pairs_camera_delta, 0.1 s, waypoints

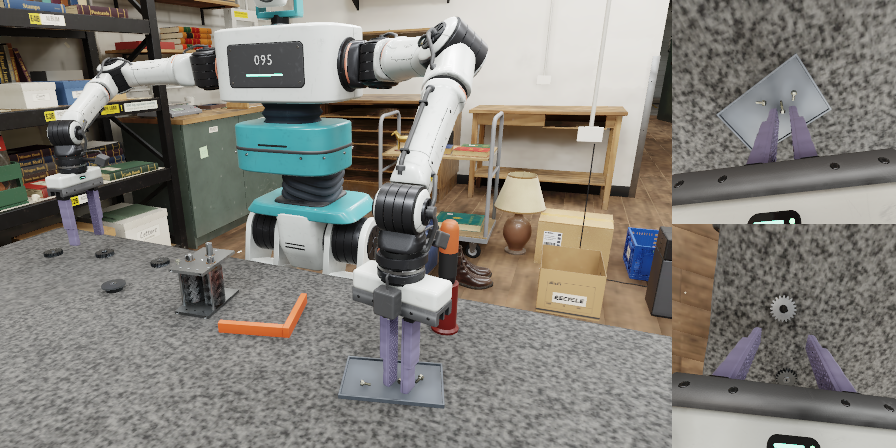R -637 29 1208, 3 95 32, -29 31 -90, 70. L 91 224 685, 3 95 32, 79 18 -58, 17. Base. Camera 451, -3 -95 -32

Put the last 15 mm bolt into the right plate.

R: position x=+1 y=-1 z=+0 rotation rx=-0.1 ry=-0.2 rz=+0.0 | L: position x=-1 y=+3 z=+1 grip=-1 | base forward=+0 left=+0 turn_left=+0.0
